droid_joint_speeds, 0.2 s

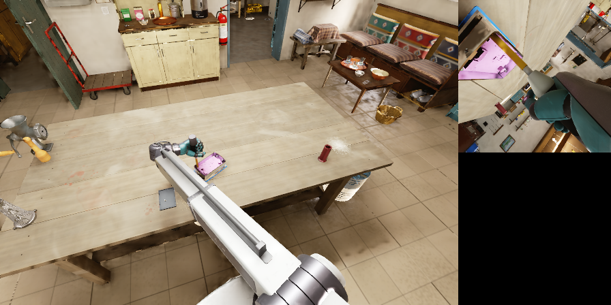R joints -23 75 278 -72 -99 9, 728 69 162, -46 -88 -11, 87 -42 -26, 0, tips 37 65 102, 19 31 75, 6 29 74, -9 25 71, -20 27 71. Torso joints 685. Base. Camera 31 150 904, 65 -19 -73, -27 -96 0

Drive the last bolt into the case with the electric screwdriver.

[0.00, 0.04, -0.004, -0.01, -0.01, -0.04, 1.00, 0.000, 0.000, 0.000, 0.000, 0.000, 0.000, 0.000, 0.000, 0.000, 0.000, 0.000, 0.000, 0.000, 0.000, 0.000, 0.000, 0.000, 0.000, 0.00]
